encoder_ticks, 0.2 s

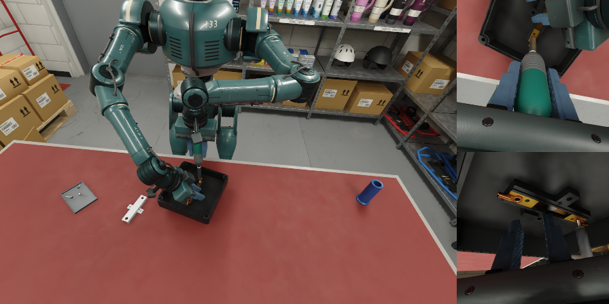R joints 80 1 -120 46 -34 56 80, 501 66 60, -26 53 -81, -86 -51 -6, 25. L joints 84 25 -87 98 -95 91 73, 443 60 202, 0 0 -100, 0 -100 0, 30. Torso joints 419. Base. Camera 900 166 677, -70 -2 -71, -7 100 5
2955,2056,679,2574,1662,2688,2961,25,3002,2332,1061,3166,964,3086,2877,30,419,0,0,2048

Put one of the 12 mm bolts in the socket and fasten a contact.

2944,2052,675,2567,1656,2677,2956,25,3003,2329,1062,3164,966,3088,2878,0,418,0,0,2048
